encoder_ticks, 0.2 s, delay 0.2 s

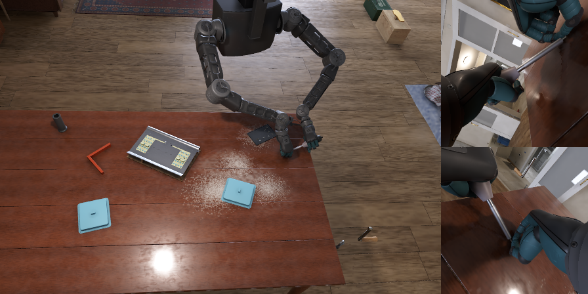R joints 70 11 -101 74 35 -59 81, 598 34 -5, 0 0 -100, 100 7 0, 0, tips 18 41 106, 20 50 107, 7 45 63, -10 43 56. L joints 60 42 -100 93 -25 -52 82, 643 185 24, 62 26 -74, -76 44 -48, 0, tips 36 -63 103, 20 -35 71, 6 -33 71, -9 -30 65. Torso joints 399. Base. Camera 1391 -763 1419, -53 27 -80, 35 93 8
2840,2177,898,2893,2442,1377,2971,0,18,41,106,20,50,107,7,45,63,-10,43,56,2735,2525,910,3102,1766,1462,2979,0,36,-63,103,20,-35,71,6,-33,71,-9,-30,65,399,0,0,2048

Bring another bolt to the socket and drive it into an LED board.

2838,2175,897,2892,2442,1377,2971,0,21,61,91,24,32,92,7,45,63,-10,43,56,2743,2548,913,3119,1773,1468,2967,0,35,-64,102,21,-44,57,5,-46,58,-10,-43,51,399,0,0,2048
